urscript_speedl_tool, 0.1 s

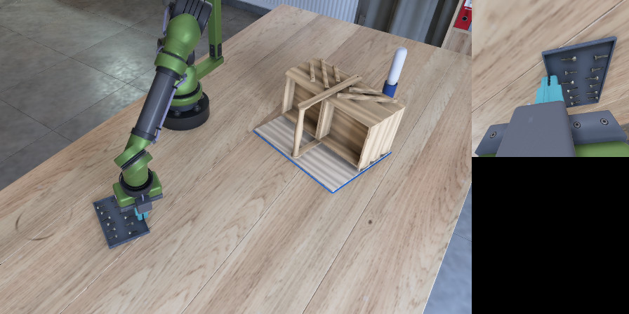R -220 754 596, -12 98 18, -89 -2 -46, 3. Camera 1533, 0 69 72, 100 -1 0

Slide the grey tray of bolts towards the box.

speedl(in_tool([0.012, -0.068, 0.000, 0.04, -0.03, 0.14]), a=5)
rq_move(255)
